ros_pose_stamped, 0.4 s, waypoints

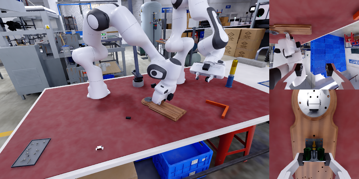R 415 36 55, -23 -12 -97, -46 89 0, 40. L 450 290 180, 41 -71 -57, 87 50 0, 49. Camera 1099 -321 519, -87 22 -44, 28 96 -6
right_pose: {position: {x: 0.4146, y: 0.0357, z: 0.0551}, orientation: {x: 0.235, y: -0.963, z: 0.030, w: 0.129}}
right_gripper: {position: 0.0400}
left_pose: {position: {x: 0.4501, y: 0.2898, z: 0.1799}, orientation: {x: 0.445, y: 0.767, z: -0.231, w: 0.401}}
left_gripper: {position: 0.0493}

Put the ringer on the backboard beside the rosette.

right_pose: {position: {x: 0.4147, y: 0.0357, z: 0.0532}, orientation: {x: 0.234, y: -0.963, z: 0.030, w: 0.128}}
right_gripper: {position: 0.0300}
left_pose: {position: {x: 0.4501, y: 0.2899, z: 0.1800}, orientation: {x: 0.445, y: 0.766, z: -0.231, w: 0.402}}
